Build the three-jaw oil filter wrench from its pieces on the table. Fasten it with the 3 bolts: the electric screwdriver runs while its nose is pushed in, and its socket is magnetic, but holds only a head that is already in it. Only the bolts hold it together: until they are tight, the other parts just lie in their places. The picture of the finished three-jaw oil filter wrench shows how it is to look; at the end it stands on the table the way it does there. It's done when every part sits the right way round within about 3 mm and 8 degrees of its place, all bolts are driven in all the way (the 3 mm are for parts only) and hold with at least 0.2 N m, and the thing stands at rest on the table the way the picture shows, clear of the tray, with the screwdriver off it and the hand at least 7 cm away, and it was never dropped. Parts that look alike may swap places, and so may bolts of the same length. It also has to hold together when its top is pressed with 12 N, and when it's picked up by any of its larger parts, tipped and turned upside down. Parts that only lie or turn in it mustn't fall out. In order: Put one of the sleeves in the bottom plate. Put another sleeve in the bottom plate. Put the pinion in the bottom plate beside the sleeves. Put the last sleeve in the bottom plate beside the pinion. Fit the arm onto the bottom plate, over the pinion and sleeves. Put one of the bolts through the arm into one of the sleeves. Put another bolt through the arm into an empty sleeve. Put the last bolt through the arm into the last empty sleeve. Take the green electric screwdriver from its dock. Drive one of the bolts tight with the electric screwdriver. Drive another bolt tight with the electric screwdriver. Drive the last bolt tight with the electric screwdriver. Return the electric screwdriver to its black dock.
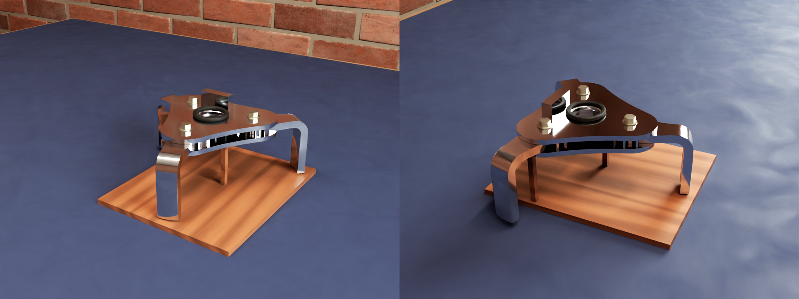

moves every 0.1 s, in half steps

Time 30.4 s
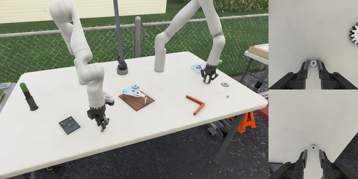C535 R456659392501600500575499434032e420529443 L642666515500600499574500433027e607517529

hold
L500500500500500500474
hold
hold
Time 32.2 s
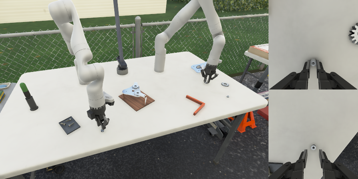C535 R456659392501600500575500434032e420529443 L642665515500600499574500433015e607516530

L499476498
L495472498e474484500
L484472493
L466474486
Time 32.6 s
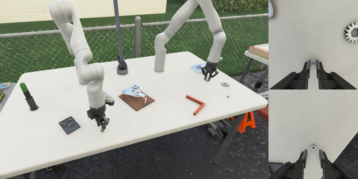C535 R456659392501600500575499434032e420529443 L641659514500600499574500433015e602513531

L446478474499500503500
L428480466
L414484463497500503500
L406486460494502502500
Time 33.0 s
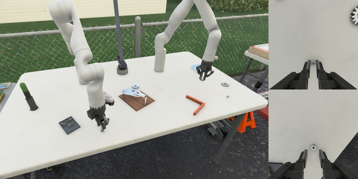C535 R456659392501600500575500434032e420529443 L627655508498600498575500433015e592508530

L404488459495502504500
L401488458495500504500
L400488456495500504500
L400486456497500503500
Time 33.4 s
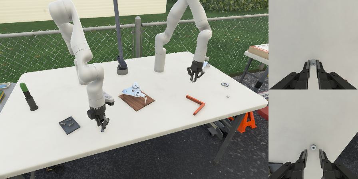C535 R456659392501600500575500434032e420529443 L606653499496600494574499433015e582505531

L401482458497500503500
L401482458496500506500
L399484459e448490499
L398486457495500504500
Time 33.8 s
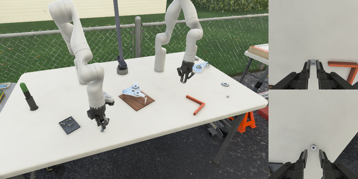C535 R456659392501600500575500434032e420529443 L584649490493599492574500433015e570502531

L399486459495500504500
R500500500 L399486459495500504500
L401486458495502504500
L402486460495502504500
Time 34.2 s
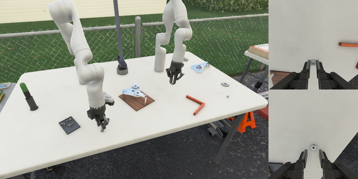C535 R456659392501600500575500434032e420529443 L563646481491599489574500433015e561501530

L402488460495500504500
L401488458495500504500
L400488456495500504500e452504489
L401486458495500504500
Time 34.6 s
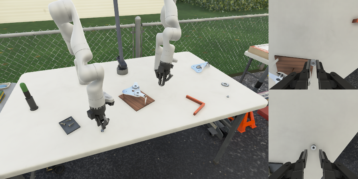C535 R456659392501600500575500434032e420529443 L542644472488598486574500433015e552502529

L402486460495500504500
L402484460
L404486461497500503500
L408490459495500504500
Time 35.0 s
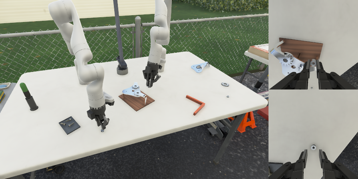C535 R456659392501600500575500434032e420529443 L521640464486598483574500433015e542503527

L419500466
L433506473497502503500
L454514482497500503500
L472518490
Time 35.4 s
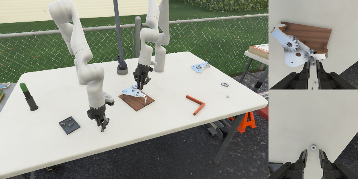C535 R456659392501600500575500434032e420529443 L507642458484597482574500433015e535507523

L486518497
L495512498
L500508500
hold
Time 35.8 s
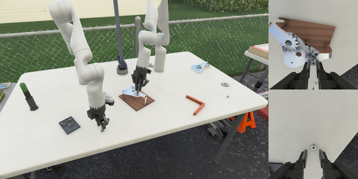C535 R456659392501600500575499434032e420529443 L505645457483597481574500433015e534508521

hold
L500500500
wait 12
L501504502502500499500
L503510501
L503512501
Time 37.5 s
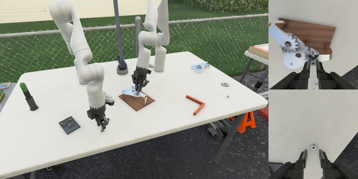C535 R456659392501600500575499434032e420529443 L505646458483597482574500433015e534508520

L500508500
L498506501
hold
L501504502
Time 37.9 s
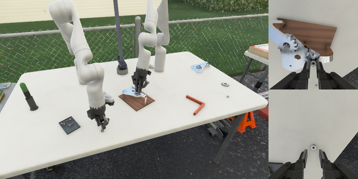C535 R456659392501600500575499434032e420529443 L505647458483597482574500433015e533509519

hold
L502502499501500497500
L502500499503500497500
L500500500507500495500
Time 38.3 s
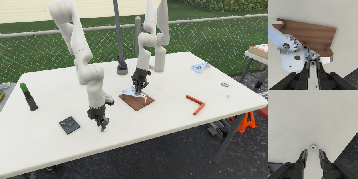C535 R456659392501600500575499434032e420529443 L505647458485597483574500433015e533509519

L500500500509500494500
L500502500510500492500
L500502500511500489500e464516491
L499504498514500486500
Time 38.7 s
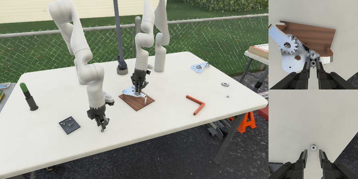C535 R456659392501600500575500434032e420529443 L505647458490599490574500433015e527512517

L499504498514500486500
L497504499513500488500
L497504499510500492500
L497502499508500493500
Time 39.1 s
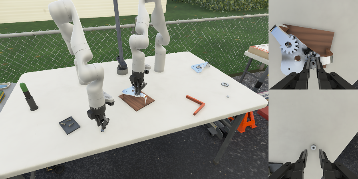C535 R456659392501600500575500434032e420529443 L504648457499600499575500433015e521516513

hold
hold
L500500500500502500514
L500500500500502500507
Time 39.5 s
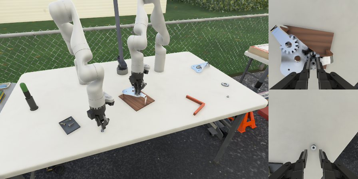C535 R456659392501600500575500434032e420529443 L504648457501600501575500433015e520517513

hold
hold
hold
hold
hold
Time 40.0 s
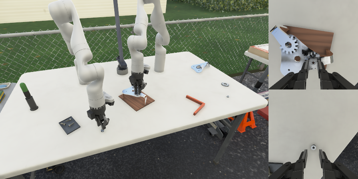C535 R456659392501600500575499434032e420529443 L504648457501600501574500433022e520517513

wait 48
R500502500500500500494
R500506500
R500512500
R501518502
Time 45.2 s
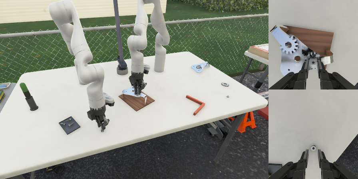C535 R456661392501600500575500434026e420530442 L504648457501600501574500433022e520517513

R501522502
R503522501
R500516500
R500510500
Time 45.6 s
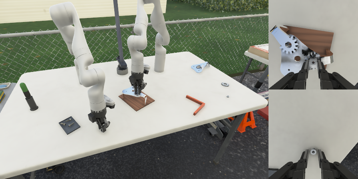C535 R457665393501600500575500434026e421532441 L504648457501600501574500433022e520517513

R499508498
hold
hold
R500498500500500500474
hold
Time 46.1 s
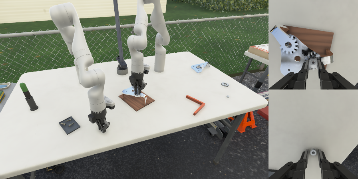C535 R457666392501600500575500434026e421533440 L504648457501600501574500433022e520517513

hold
hold
R500502500
hold
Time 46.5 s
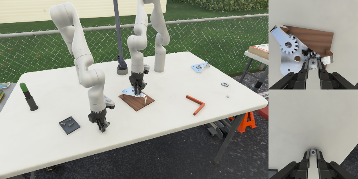C535 R457666392501600500575500434015e421533440 L504648457501600501574500433022e520517513

hold
hold
hold
hold
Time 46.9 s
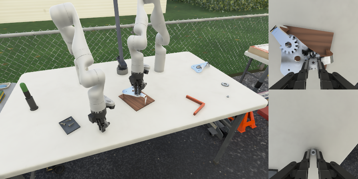C535 R457665392500600500575500434015e421533440 L504648457501600501574500433022e520517513

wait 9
R500498500 L500498500
R502494499 L499492498
R500486500 L499486498
R501478502e503488512 L500480500
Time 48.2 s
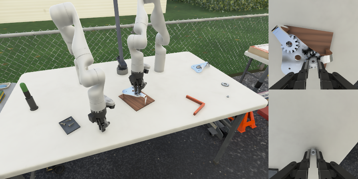C535 R457664392501600500575500434015e421532441 L504646457501600501574500433022e520517513

R501472504 L505480502502498499500
R506468510 L512478504
R513464523502500499500 L527482508500496500500
R523462540504500499500 L546486514500494500540
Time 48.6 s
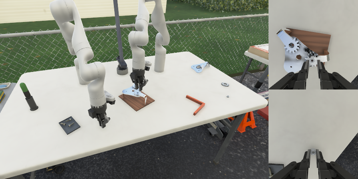C535 R458658395501600500575500434015e421528445 L507642458501600501575500434022e522514516

R531458556503500497500 L567494521500492500540
R537456569505500496500 L582498527500490500540
R542456578507500495500 L594502531500490500540
R544460583507500495500 L601504531498490501529
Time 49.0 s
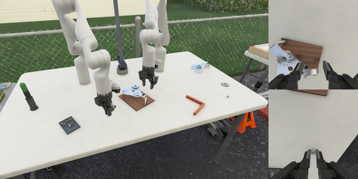C535 R466649409504600503575499433015e421520453 L524642463501600501579500439063e531510519

R546462587507500495500 L603506532498488501500e543482515
R549464590507500495500 L603508532500488500500
R547470591507500495500 L601506532500488500500
R548474593507500495500 L601504532500488500500
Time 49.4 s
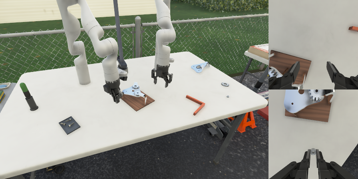C535 R474642425507600507575499433015e422513463 L543643469501600501584500445070e540506522

R547478591507498495500 L600504533500488500500
R548484586507500495500 L601504532500488500500
R548490586507500495500 L601504531500488500500
R548494586507500495500 L601504526499488498500
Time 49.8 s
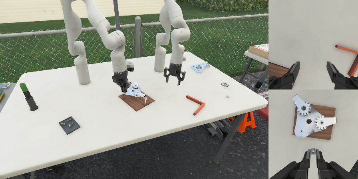C535 R486638446511599512575500433015e425509470 L567644476500600500589500454070e551504523

R547496589506500493500 L602506528499488498500
R544500588506500493500 L603506530500488500500e542502496
R544506583506500493500 L603504530500488500500
R540512572505500496500e527500519 L603504530500488500500
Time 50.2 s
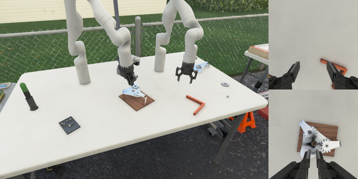C535 R496638465515598516575499433015e428508475 L588645482500600500592500461070e560505523

R530518559505500496500 L603504532500488500500
R524520542 L602506534500488500500
R515522526 L603506532499488498500
R509520516 L603508532500488500500
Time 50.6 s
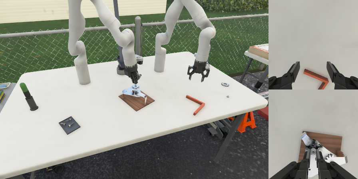C535 R501642474516597518575500433015e433509476 L610646489501600500595499470070e572507522

R502516506 L601508532500488500500
R501510502 L602506534500488500500
R500506500 L601508532500488500500e557522492
L605506531499488498500
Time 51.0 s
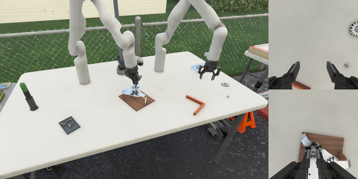C535 R502644475517597518575499433015e435510475 L632648496500600500598500478070e585511521

L604506529499488498500
L606506533500488500500
L604506533498488501500
L601506532498488501500
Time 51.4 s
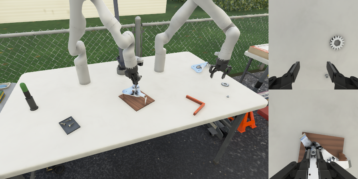C535 R502645475517597518575499433015e435510475 L654649503500600500599500487070e599517521

L596508528500488500500
L586512526500490500500e555538497
L574516522499492498500
L554522517499494498500
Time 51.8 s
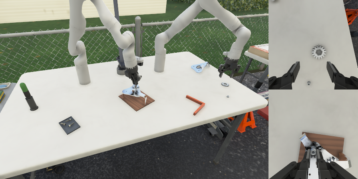C535 R502645475517597518575499433015e435510475 L673651508500600500600500494070e611524521

L532524509500496500500
L517522504
L506516500
L502512499
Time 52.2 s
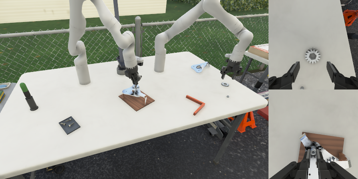C535 R502645475517597518575499433015e435510475 L677656509500600500600500496070e616529521

hold
hold
hold
hold
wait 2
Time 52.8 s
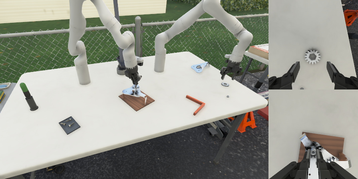C535 R502645475516597518575499433015e435510475 L677656509500600500600500496070e616529520

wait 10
R499506498502500499500
R499510498
R499510498
R502506499
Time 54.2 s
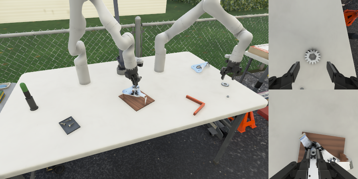C535 R502646475517597519575500433015e435511474 L677656509500600500600500496070e616529520

R500506500
hold
R500502500
R499502498
R499502498498500501500
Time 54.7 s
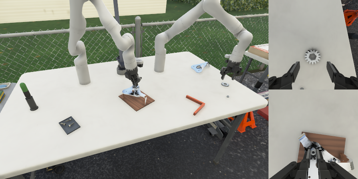C535 R502647475517597519575500433015e435511474 L677656509500600500600500496070e616529520

R499502496497500503500
R499500498493500505500
R499498498492500507500
R499500498489500511500
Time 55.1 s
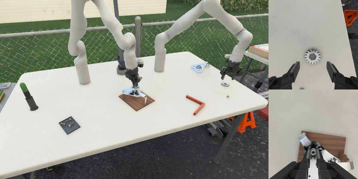C535 R502647475514598515575500434015e438511476 L677656509500600500600500496070e616529520

R500500500486500512500
R500502500484500513500
R500502500486500512500
R500502500487500512500
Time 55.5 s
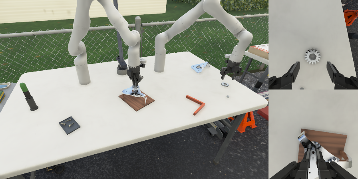C535 R502647475504600505575500434015e444511485 L677656509500600500600500496070e616529520

R500504500490500508500
R500504500493500505500
R500504500495500504500
hold
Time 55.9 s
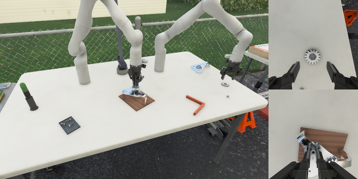C535 R502648476500600500575500434015e448511489 L677656509500600500600500496070e616529520

R499502498500500500514
R499500498500500500507
R499500498500500500500
hold
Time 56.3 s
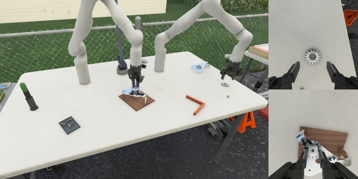C535 R502648475499600499575500434021e448511489 L677656509500600500600500496070e616529520

hold
hold
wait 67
L500500500500500500496
L500504500500504500500
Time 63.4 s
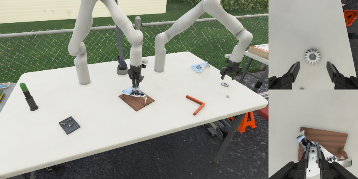C535 R502648475499600499575500434022e448511489 L677656509500600500600500496070e616529520

L500510500500510500500
L499522503500520500500
L499530503500532500500
L498534501500534500500
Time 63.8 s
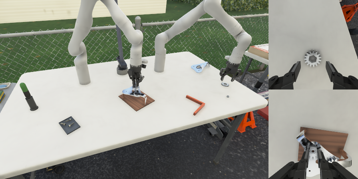C535 R502648475499600499575500434022e448511489 L677660510500600500599500485066e619530521

L499532498499530498500
L498528501500520500500
L498522501500510500500
L500512500
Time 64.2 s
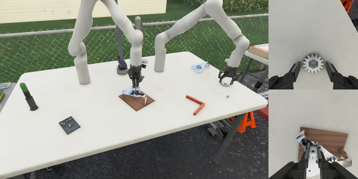C535 R502648475499600499575500434022e448511489 L677667510500600500594500466066e621533522

L500506500
L500504500
L500502500500500500474
hold
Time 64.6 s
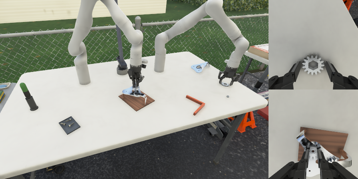C535 R502648475499600499575500434022e448511489 L677668510500600500594500466066e622533522

hold
L500500500
hold
hold
